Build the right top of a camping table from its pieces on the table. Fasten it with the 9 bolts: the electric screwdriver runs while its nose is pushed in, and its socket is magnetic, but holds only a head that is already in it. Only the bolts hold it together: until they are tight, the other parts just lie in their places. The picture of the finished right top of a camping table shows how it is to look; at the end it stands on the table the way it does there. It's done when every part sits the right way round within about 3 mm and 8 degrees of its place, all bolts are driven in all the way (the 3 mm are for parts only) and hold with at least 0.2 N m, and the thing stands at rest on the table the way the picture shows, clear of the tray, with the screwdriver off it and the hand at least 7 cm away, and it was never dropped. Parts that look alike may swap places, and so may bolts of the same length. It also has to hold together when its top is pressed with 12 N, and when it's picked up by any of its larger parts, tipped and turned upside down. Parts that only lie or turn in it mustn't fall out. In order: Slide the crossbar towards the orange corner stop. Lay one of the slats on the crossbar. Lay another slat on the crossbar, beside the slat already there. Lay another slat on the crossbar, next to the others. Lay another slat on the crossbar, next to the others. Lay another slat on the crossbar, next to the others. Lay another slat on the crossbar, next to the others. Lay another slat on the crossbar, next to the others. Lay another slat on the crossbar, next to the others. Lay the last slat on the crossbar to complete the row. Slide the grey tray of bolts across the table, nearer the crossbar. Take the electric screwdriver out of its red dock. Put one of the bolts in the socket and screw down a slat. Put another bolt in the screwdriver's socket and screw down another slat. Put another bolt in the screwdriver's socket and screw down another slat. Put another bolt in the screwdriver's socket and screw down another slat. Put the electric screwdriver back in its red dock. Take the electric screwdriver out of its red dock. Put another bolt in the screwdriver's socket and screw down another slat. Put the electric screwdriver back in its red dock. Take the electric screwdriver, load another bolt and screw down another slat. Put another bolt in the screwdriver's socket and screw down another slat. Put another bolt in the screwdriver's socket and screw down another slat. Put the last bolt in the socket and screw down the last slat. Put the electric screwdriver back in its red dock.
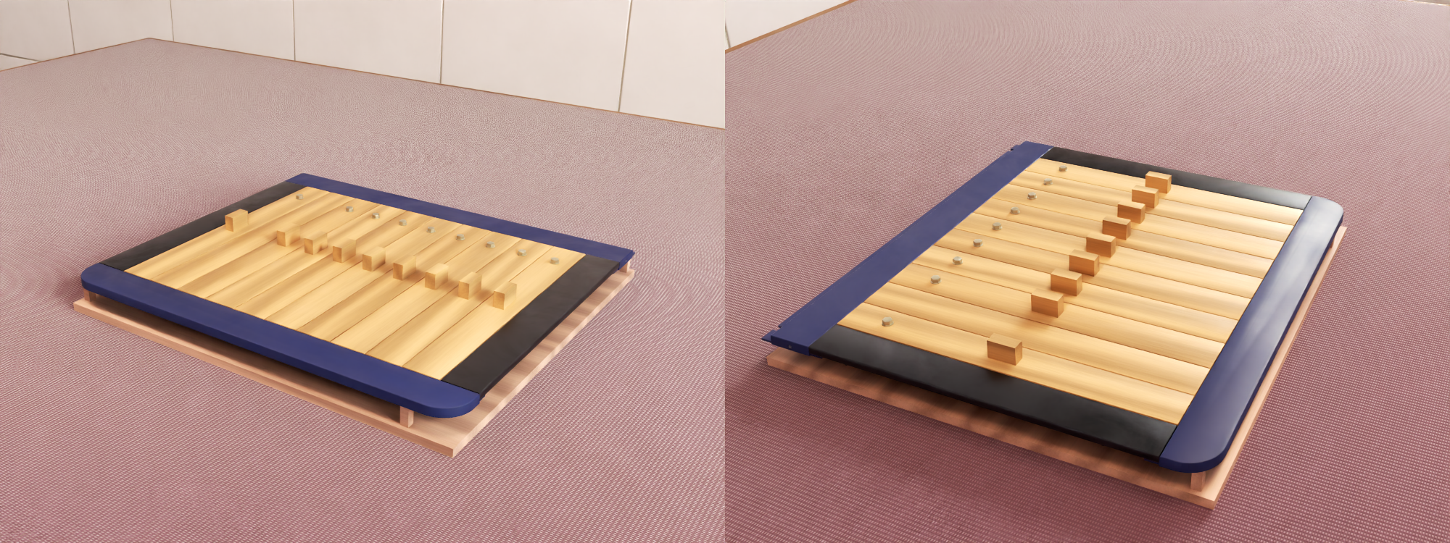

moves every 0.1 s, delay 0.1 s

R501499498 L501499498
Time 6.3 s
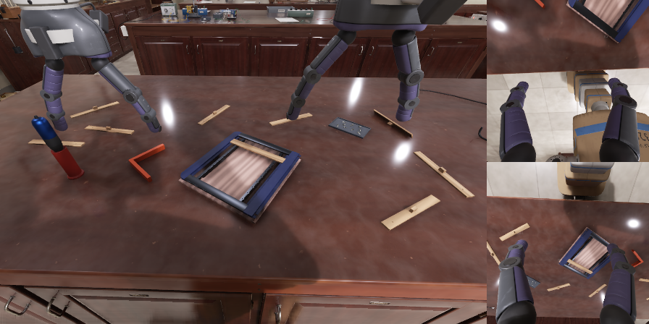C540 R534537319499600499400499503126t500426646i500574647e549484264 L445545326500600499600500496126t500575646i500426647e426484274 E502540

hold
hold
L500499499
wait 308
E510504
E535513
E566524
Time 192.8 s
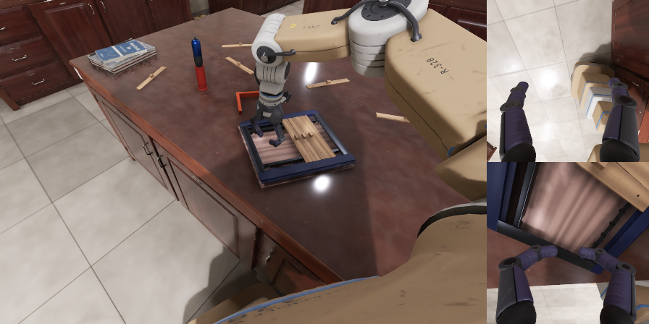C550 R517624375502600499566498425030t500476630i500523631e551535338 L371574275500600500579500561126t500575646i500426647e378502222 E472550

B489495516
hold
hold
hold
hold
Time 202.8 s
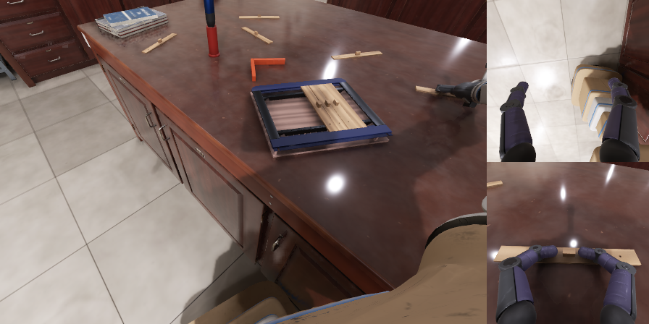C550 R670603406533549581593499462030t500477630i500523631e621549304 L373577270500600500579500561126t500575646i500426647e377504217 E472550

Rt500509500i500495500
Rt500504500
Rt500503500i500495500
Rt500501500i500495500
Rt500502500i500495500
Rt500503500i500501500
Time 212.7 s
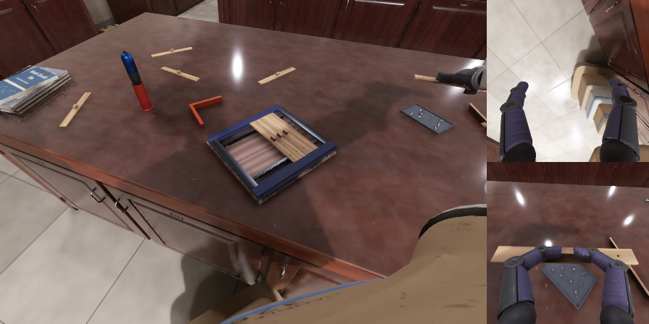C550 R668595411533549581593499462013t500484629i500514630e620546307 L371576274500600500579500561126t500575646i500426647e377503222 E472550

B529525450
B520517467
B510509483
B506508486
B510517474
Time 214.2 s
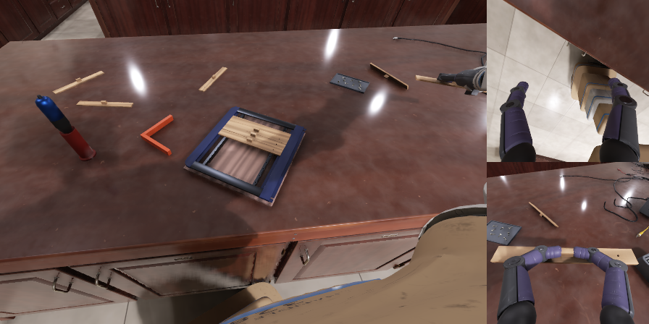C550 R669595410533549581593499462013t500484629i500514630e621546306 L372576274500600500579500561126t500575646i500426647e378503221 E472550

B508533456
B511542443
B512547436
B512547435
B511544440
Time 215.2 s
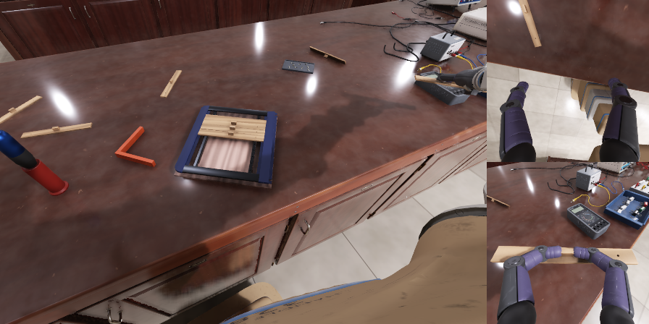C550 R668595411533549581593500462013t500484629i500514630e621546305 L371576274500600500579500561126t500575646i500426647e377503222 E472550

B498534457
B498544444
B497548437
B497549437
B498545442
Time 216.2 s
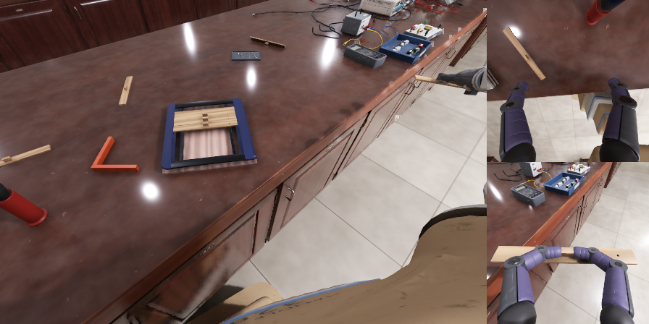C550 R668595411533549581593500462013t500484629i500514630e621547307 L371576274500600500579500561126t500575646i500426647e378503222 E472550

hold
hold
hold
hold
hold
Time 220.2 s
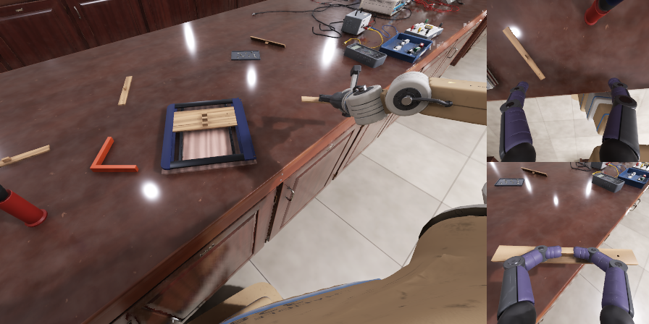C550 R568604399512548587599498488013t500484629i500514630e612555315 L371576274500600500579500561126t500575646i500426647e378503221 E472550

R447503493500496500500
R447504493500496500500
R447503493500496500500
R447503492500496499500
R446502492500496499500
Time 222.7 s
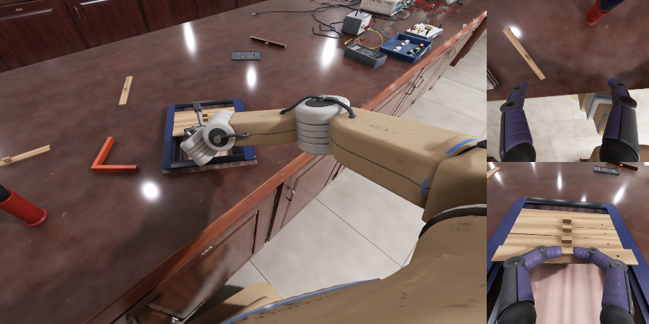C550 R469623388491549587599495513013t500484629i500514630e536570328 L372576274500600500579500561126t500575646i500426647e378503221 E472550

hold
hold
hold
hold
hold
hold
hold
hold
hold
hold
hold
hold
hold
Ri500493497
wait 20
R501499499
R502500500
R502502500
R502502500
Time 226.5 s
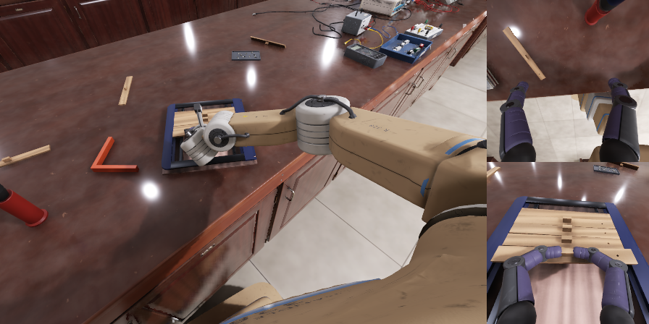C550 R470623388491549587599495513013t500484629i500514630e536570328 L372576274500600500579500561126t500575646i500426647e378503221 E472550

R501501500
R500500500
R500500499
R499500499500499501500
R500500499
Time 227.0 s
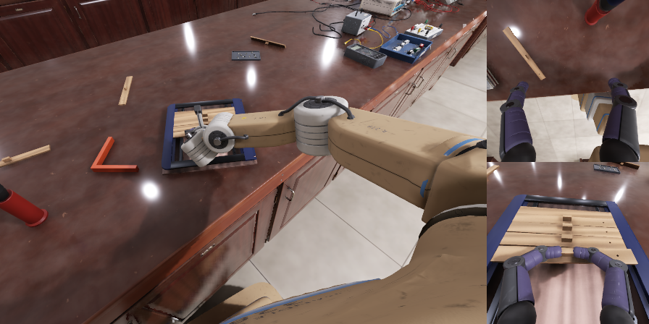C550 R469624388491549587599495513013t500484629i500514630e535570328 L372576274500600500579500561126t500575646i500426647e378503221 E472550

R501500500500500502500
R501500500500500502500
R501500500500500502500i500493497
R502499500
R502499500
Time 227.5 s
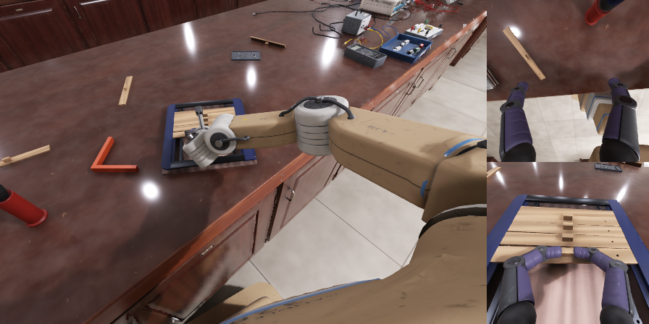C550 R469625389489548587599498513013t500484629i500514630e536570328 L372576274500600500579500561126t500575646i500426647e378503221 E472550

hold
hold
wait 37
R501499500500501500500
hold
R501499499500501500500t500505498
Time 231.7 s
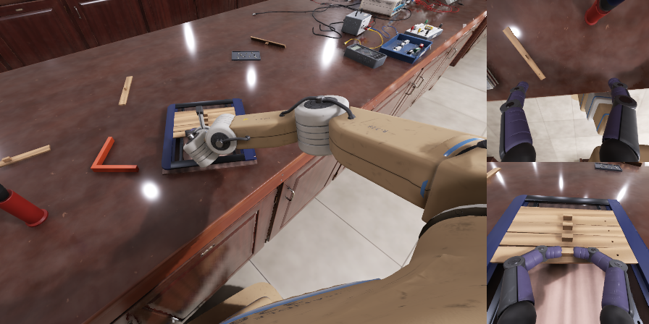C550 R469625389490548587599498513012t500485629i500513630e536570328 L372576274500600500579500561126t500575646i500426647e378503221 E472550

Rt500504499i500494497
Rt500503499i500495498
hold
Rt500501500i500497499
hold
Ri500498499
Rt500501500
Ri500499500
R502499500t500500501
hold
hold
hold
Ri500499500
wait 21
Ri500499500
R501499500i500499500
R501498500t500498500i500502500
Rt500496500i500504500
Rt500493500i500508500
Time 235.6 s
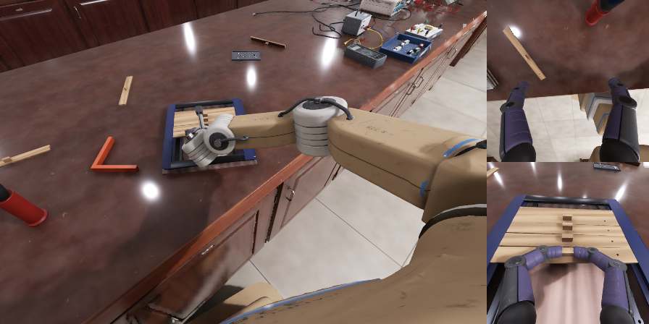C550 R469625389491548587599498512013t500484630i500514631e535570328 L372576274500600500579500561126t500575646i500426647e378503221 E472550

Rt500490501i500509500
Rt500490501
Rt500493501
Rt500496500
Ri500500499
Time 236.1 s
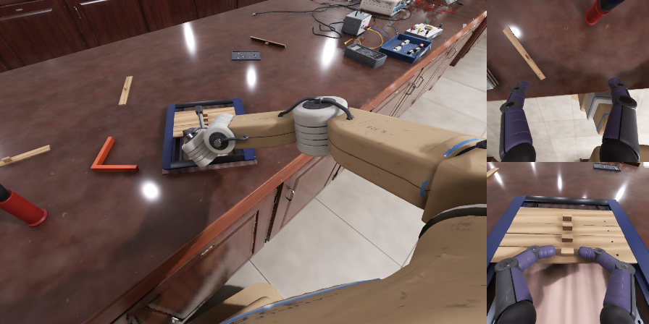C550 R469625389491548587599498512035t500472631i500523631e535570328 L372576274500600500579500561126t500575646i500426647e378503221 E472550

Rt500500499
R502496499t500501499
R502491499t500503500
R502483499t500504500
R501477499
R501478500t500502500
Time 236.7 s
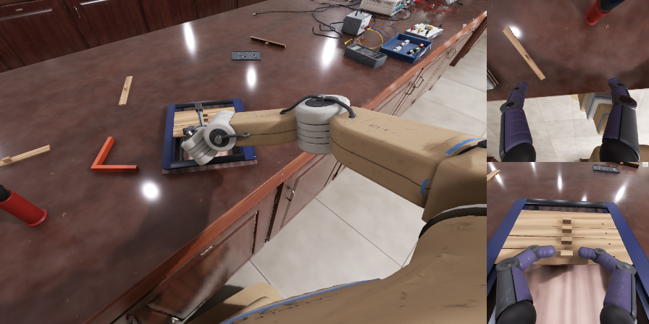C550 R469622389490548587599498512032t500474630i500523630e536569329 L372576274500600500579500561126t500575646i500426647e378503221 E472550

R501483500
R501490499
hold
hold
hold
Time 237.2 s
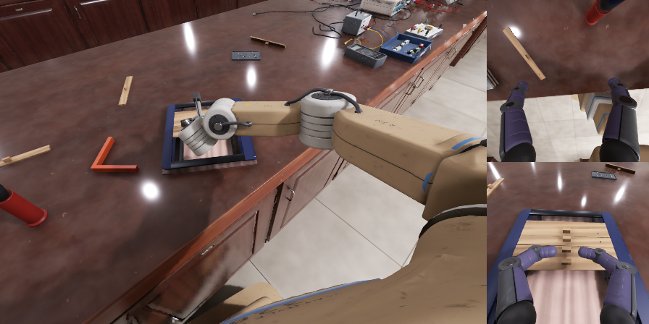C550 R469615389491548587599498512030t500476630i500523630e538568330 L372576274500600500579500561126t500575646i500426647e378503221 E472550

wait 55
R504499496
R507499492
R512499486
R516499480
R522499472
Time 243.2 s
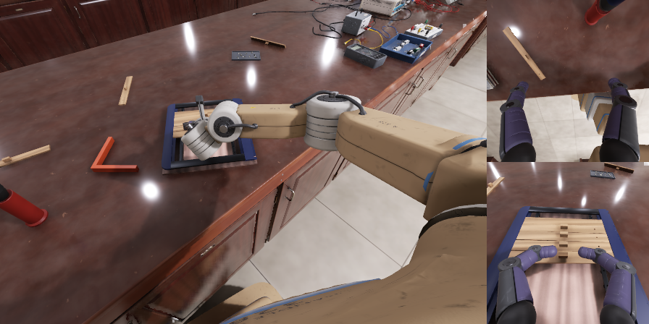C550 R473615383490548587599498512030t500476630i500523630e542571330 L372576274500600500579500561126t500575646i500426647e378503221 E472550

R525499468
R524499470500501500500
R519499476
R514499483
R509499489
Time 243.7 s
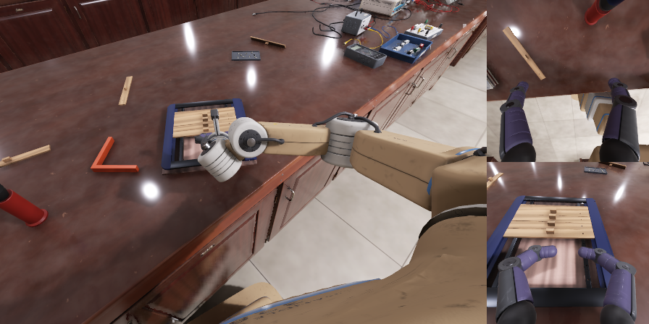C550 R482615371490549587599498512030t500476630i500523630e551580327 L372576274500600500579500561126t500575646i500426647e378503221 E472550

R505499495
hold
hold
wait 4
B500500504
B500499513
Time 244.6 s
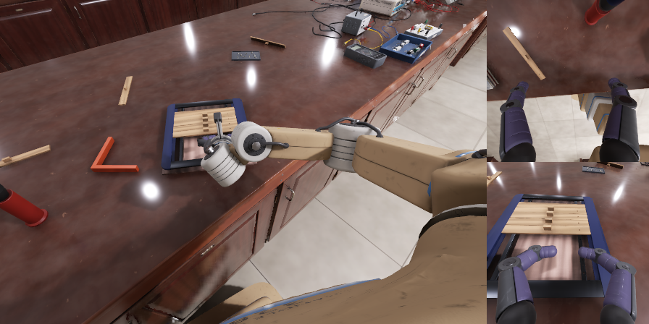C550 R484615369491548587599498511030t500476630i500523630e553582326 L372576274500600500579500561126t500575646i500426647e378503221 E472550

B500498524
B500496537
B499495547
B499495557
B500494566
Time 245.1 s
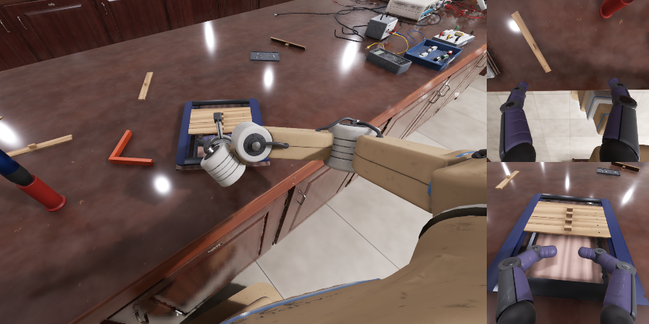C550 R484615369491548587599498511030t500476630i500523630e553582326 L372576274500600500579500561126t500575646i500426647e378503221 E472550

B500493573
B500493577
B500493579
B500492582
B499492581
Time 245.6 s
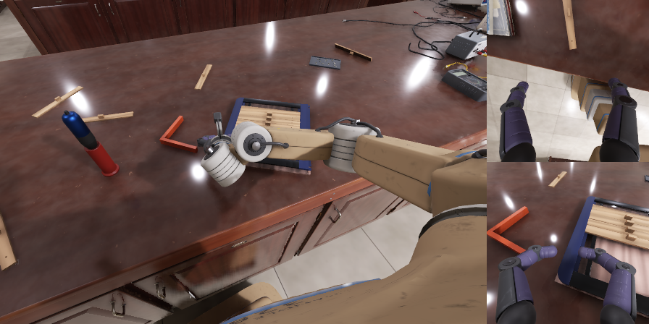C550 R484615369491548587599498511030t500476630i500523630e550582328 L372576274500600500579500561126t500575646i500426647e379503218 E472550

B499493579
B500494574
B500494568
B500494558
B500495550
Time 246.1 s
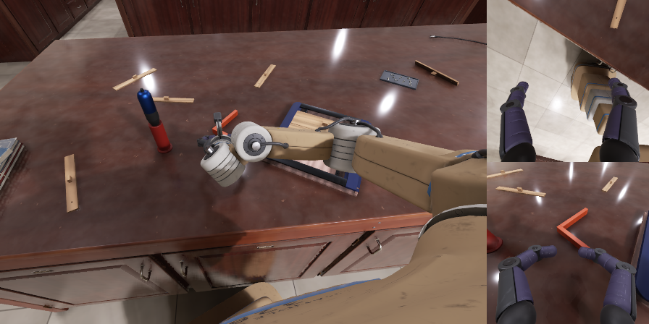C550 R484615369491548587599498511030t500476630i500523630e551582327 L372576274500600500579500561126t500575646i500426647e379503219 E472550

B500496540
B499498527
B500499515
B500499507
B499499511
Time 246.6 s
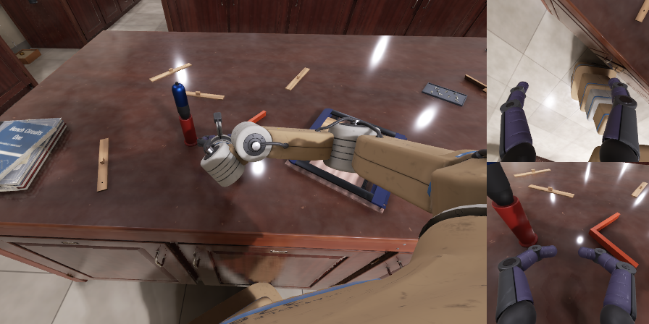C550 R484615369491548587599498511030t500476630i500523630e553582326 L372576274500600500579500561126t500575646i500426647e378503221 E472550

B498499521
B498498533
B497497545
B496497555
B496496562
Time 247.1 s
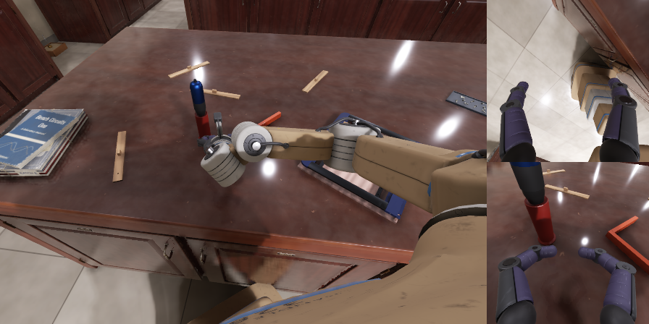C550 R484615369491548587599498512030t500476630i500523630e553582326 L372576274500600500579500561126t500575646i500426647e378503221 E472550

B495495570
B495495576
B495495580
B495495580
B494495581
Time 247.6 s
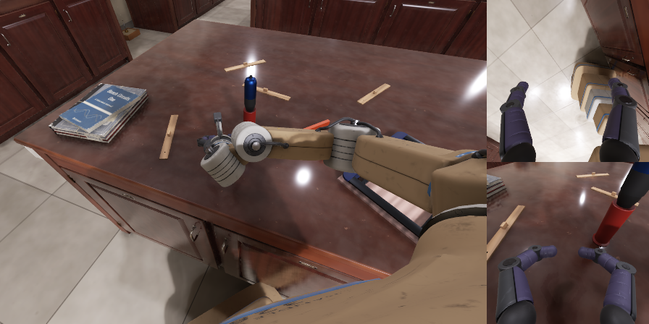C550 R484615369491548587599498511030t500476630i500523630e553582326 L372576274500600500579500561126t500575646i500426647e378503221 E472550

B495495579
B495495577
B495496570
B496497562
B497497554
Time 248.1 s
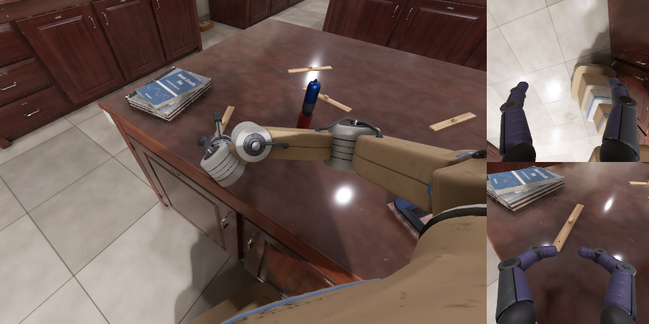C550 R484615369491548587599498511030t500476630i500523630e553582326 L372576274500600500579500561126t500575646i500426647e378503221 E472550

B497497543
B497498531
B498499520
hold
hold
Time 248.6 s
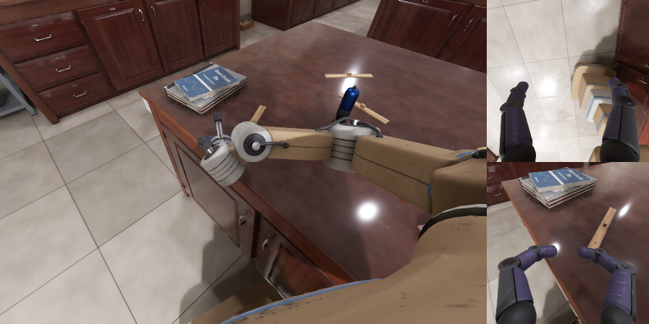C550 R484615369491548587599498511030t500476630i500523630e553582326 L372576274500600500579500561126t500575646i500426647e378503221 E472550

hold
hold
hold
hold
hold
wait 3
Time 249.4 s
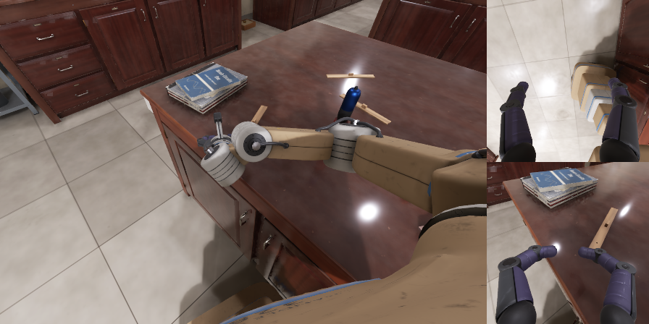C550 R484615369491548587599498512030t500476630i500523630e553582326 L372576274500600500579500561126t500575646i500426647e378503221 E472550

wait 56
R503497502500500503500
R505496506499500506500t500497500i500503500
R509493512498499512500t500496500i500504500
R512489518497499519500t500497500
R518485523496499526500
R522483525494499531500e547440519
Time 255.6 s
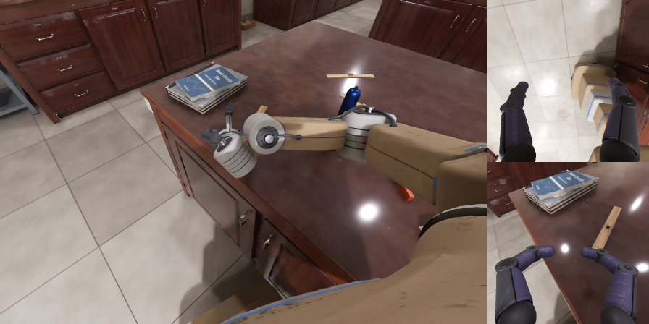C550 R487612375480548586597520512037t500473630i500526630e565569333 L372576274500600500579500561126t500575646i500426647e378503221 E472550

R530480525492501535500
R535477522492503538500
R539473515493505539500
R541473508494507538500
R544473500496509537500
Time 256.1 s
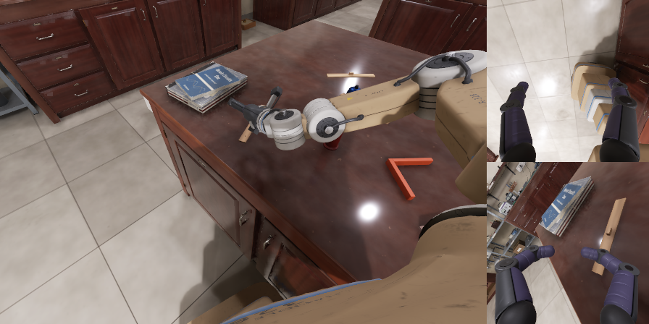C550 R503601385457537582566575501038t500473630i500527630e593553330 L372576274500600500579500561126t500575646i500426647e378503221 E472550

R544473492498510536500
R544474487500511534500
R542477485501511530500
R541480483502511529500
R541481481503511529500e508521485
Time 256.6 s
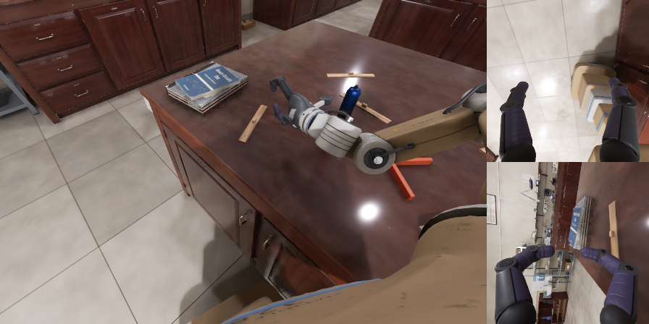C550 R524588380457514589512599490038t500473630i500527630e606559319 L371576274500600500579500561126t500575646i500426647e378503221 E472550

R538483483504510526500e508523483
R531487485504508521500e510526478
R527489486504507519500e512529472
R528488486504507520500e513529467
R532487484504507522500e513528463
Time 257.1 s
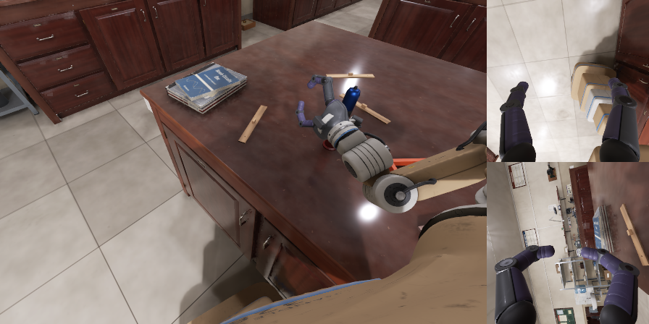C550 R540582373467496594474596495038t500473630i500527630e612568310 L371576274500600500579500561126t500575646i500426647e378503222 E472550

R534487482505507524500
R537486481506507526500
R540486481507506528500
R544486482508505532500
R547486484509505536500e503517455
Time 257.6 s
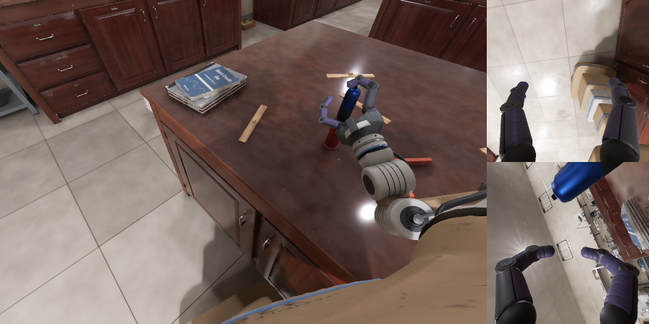C550 R560574363485475596431572509038t500473630i500527630e619579287 L371576274500600500579500561126t500575646i500426647e378503222 E472550

R547489489509503538500e499517456
R547491494508501539500e497517458
R545495500506498540500e494517462
R542498506505495540500e490517467
R538502513503493541500e488516474
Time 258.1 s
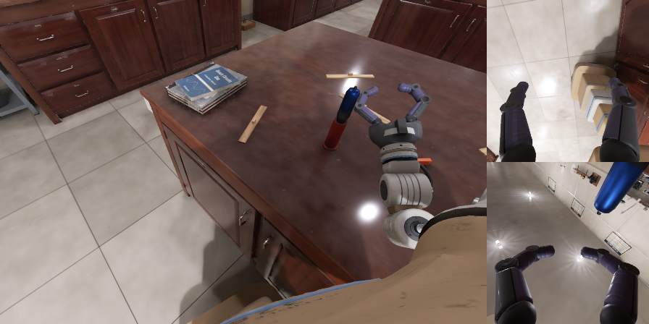C550 R581569361508461592403517515038t500473630i500527630e618586270 L371576274500600500579500561126t500575646i500426647e377503222 E472550

R534507519501492541500
R527509523498491538500
R523512526496490537500
R520515528494490538500
R519518530493490539500
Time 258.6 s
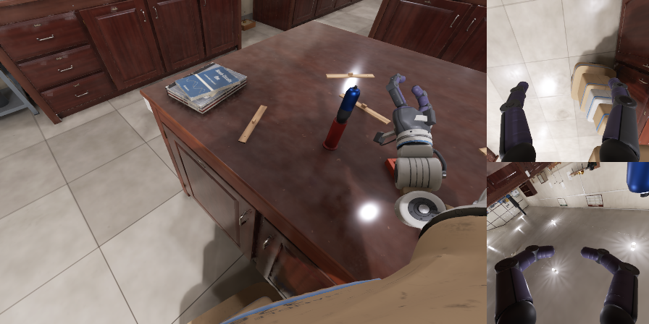C550 R600574372520472594418443500038t500473630i500527630e619585267 L371576274500600500579500561126t500575646i500426647e378503222 E472550

R517520531491491538500
R515521530490492538500
R514523528489493539500
R514523525489494539500
R514523521489495537500
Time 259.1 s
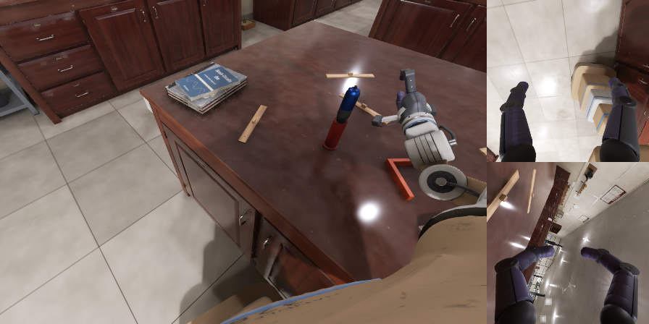C550 R608586388516499599473404503038t500473630i500527630e625575273 L371576274500600500579500561126t500575646i500426647e377503222 E472550

R515523517488496537500
R515523514488497538500
R517525513487499540500e502492509
R518525510487501540500
R519525507487503539500
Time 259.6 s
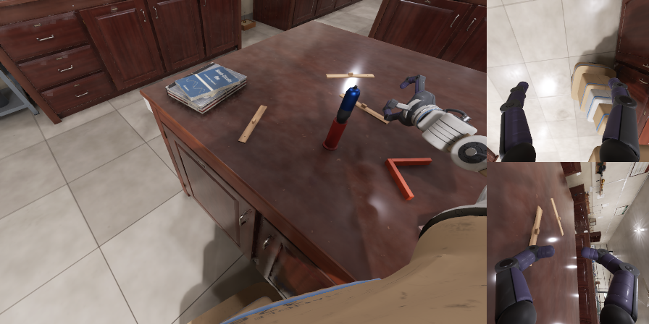C550 R616599396504522597534408519038t500473630i500527630e626571275 L371576274500600500579500561126t500575646i500426647e377503222 E472550

R520525503486505540500e498498514
R520523501486505538500
R520523498486506537500
R519521497487507533500
R518519496488507529500
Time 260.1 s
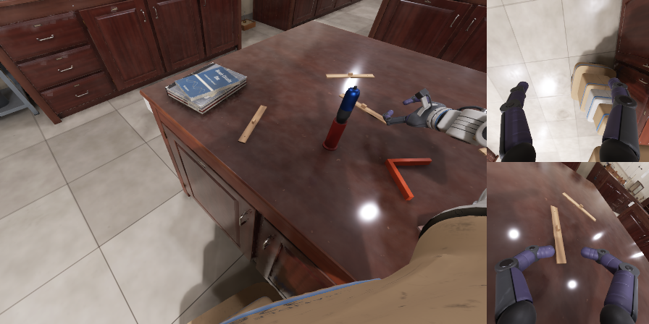C550 R626613398489542590585457530038t500473630i500527630e625571282 L371576274500600500579500561126t500575646i500426647e377503222 E472550

R515515497490506524500
R510510497493504517500
R506504498495502510500
hold
R501498499499501501500
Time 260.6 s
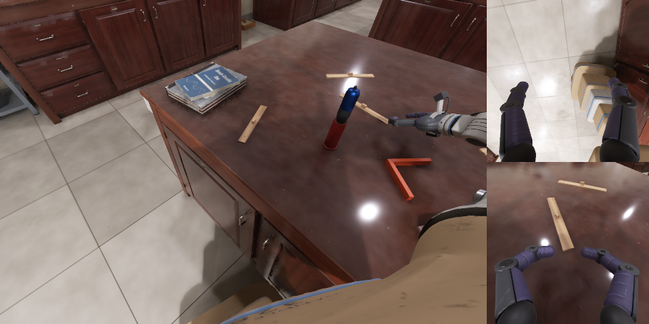C550 R633621397478549585597498526038t500473630i500527630e622570291 L371576274500600500579500561126t500575646i500426647e377503222 E472550

hold
hold
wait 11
R499499499
R499501501
R499505504
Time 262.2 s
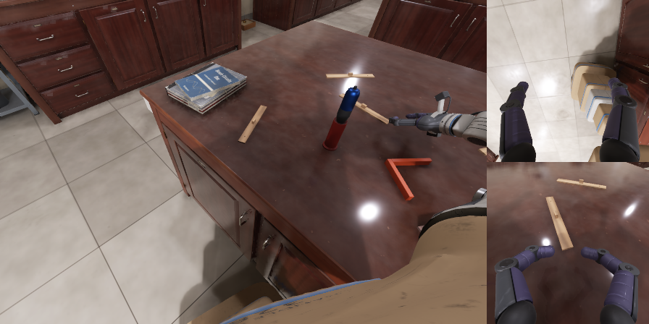C550 R633621397479549584597499525038t500473630i500527630e622569292 L371576274500600500579500561126t500575646i500426647e377503222 E472550

R499510507501501500500
R498513510501502500500
R498514510
R497513509500501500500
R496510508
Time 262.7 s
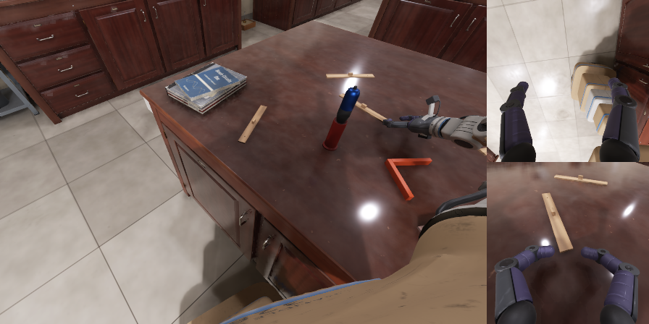C550 R633627402480549585597499523038t500473630i500527630e618571299 L371576274500600500579500561126t500575646i500426647e377503222 E472550

R494506508
R493503508
R493500508
R494499507
R495498506
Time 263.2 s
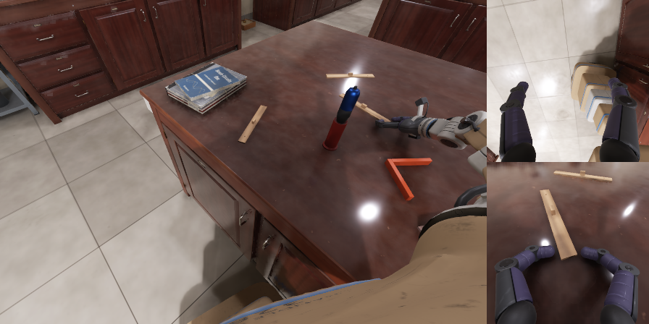C550 R630631407480549585597499523038t500473630i500527630e611572308 L371576274500600500579500561126t500575646i500426647e377503221 E472550

R496498504
R497497502
hold
hold
Rt500505500i500498500
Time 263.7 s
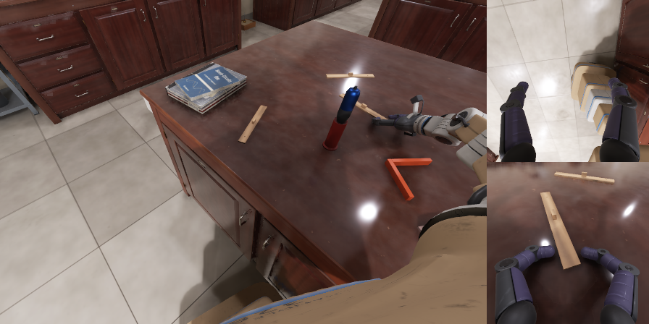C550 R629631410480549585597499523038t500473630i500527630e609571311 L371576274500600500579500561126t500575646i500426647e377503221 E472550

Rt500507500i500495500
hold
Ri500495500
Ri500495500
Rt500501500i500495500
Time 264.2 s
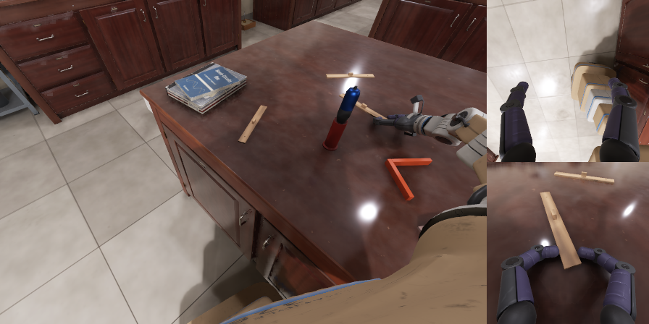C550 R629631410480549585597499523025t500479630i500521630e609571311 L371576274500600500579500561126t500575646i500426647e377503221 E472550

Rt500502500i500495500
Rt500499499i500499499
Rt500502498i500496497
Rt500504497i500492496
Rt500505498i500491496
Rt500506498i500490496
hold
Rt500507497
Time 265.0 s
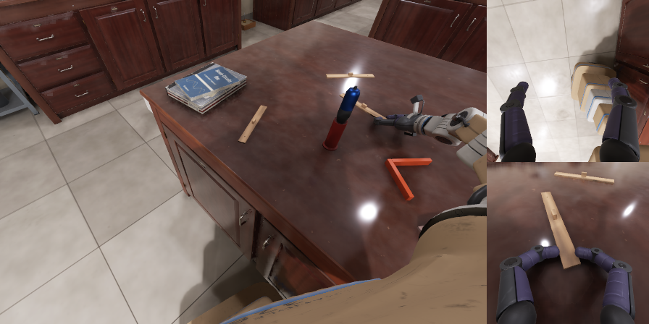C550 R629631410480549585597499523022t500480630i500518630e609571311 L371576274500600500579500561126t500575646i500426647e377503221 E472550

Ri500489495
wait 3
R498498498
R497498497499500499500
R494498494498498499500
R492497491498497499500
R487497487496494499500
R484496483495492498500t500506497
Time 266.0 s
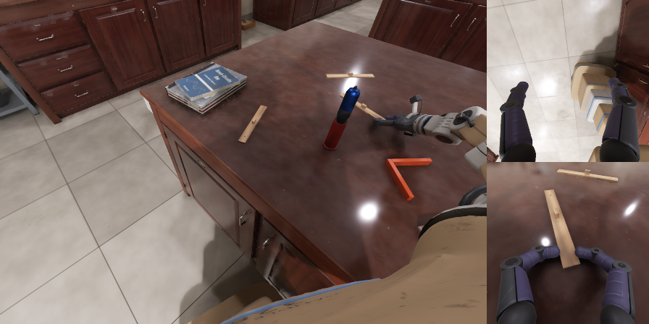C550 R627631408479551583597499525021t500480630i500518630e612571308 L371576274500600500579500561126t500575646i500426647e377503221 E472550

R482496481495491498500
R480497479494490498500t500507497
R479498478494489498500
R479498478494489497500
R479497478494489497500
